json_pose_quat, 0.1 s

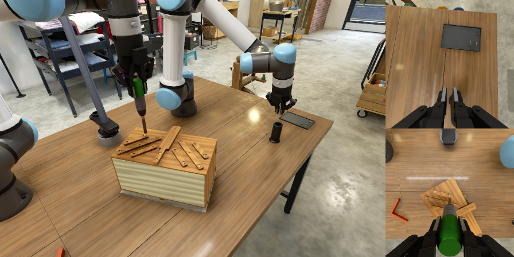R 318 5 359, 1 0 -100, 0 100 0, 31. L 536 561 130, -1 30 -95, 100 7 1, 10. Camera 854 -306 619, -58 58 -57, 72 70 -3
{"right": {"position": [0.318, 0.005, 0.359], "rotation": [0.003, 0.001, 1.000, 0.002], "gripper": 0.031}, "left": {"position": [0.536, 0.561, 0.130], "rotation": [0.107, -0.672, -0.725, -0.107], "gripper": 0.010}}

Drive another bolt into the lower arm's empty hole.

{"right": {"rotation": [0.003, 0.001, 1.000, 0.001], "gripper": 0.021}, "left": {"position": [0.554, 0.601, 0.116], "rotation": [0.127, -0.674, -0.716, -0.129]}}
